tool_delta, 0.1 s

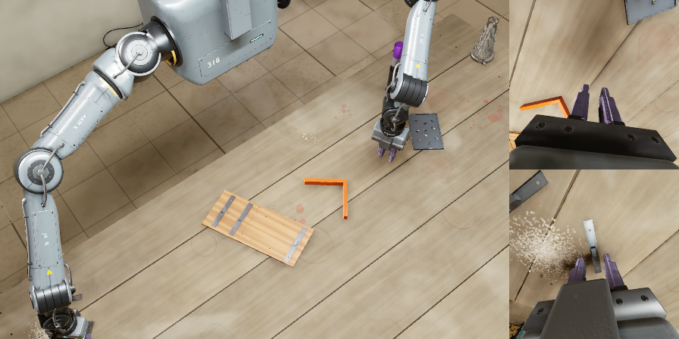R -569 1523 546, 0 100 0, 99 0 -11, 36. L 296 1460 1073, 0 100 0, 87 0 -49, 22. Base. Camera 1563, -6 81 58, 100 7 0

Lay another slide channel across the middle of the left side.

R503502499500500500501 L500500500 B500500500
